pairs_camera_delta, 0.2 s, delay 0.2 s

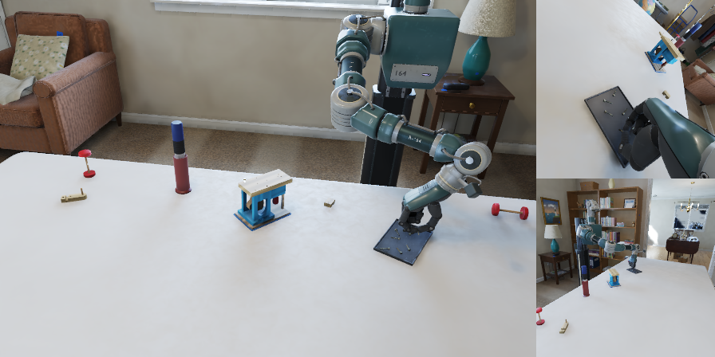R 366 133 1040, 8 88 46, -98 -1 19, 0, tips 17 40 106, 19 53 108, 7 44 71, -10 40 63, -22 40 57. Base. Camera 662, 1 -86 -51

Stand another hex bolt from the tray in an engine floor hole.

position x=-71 y=-34 z=-9 rotation rx=+8.9 ry=-14.3 rz=-7.5 thumb thumb_x=+0 thumb_y=+0 thumb_z=-1 index index_x=+0 index_y=-1 index_z=-1 middle middle_x=+0 middle_y=+0 middle_z=+0 ring ring_x=+0 ring_y=+0 ring_z=+0 little little_x=+0 little_y=+0 little_z=+0 | base forward=+0 left=+0 turn_left=+0.0
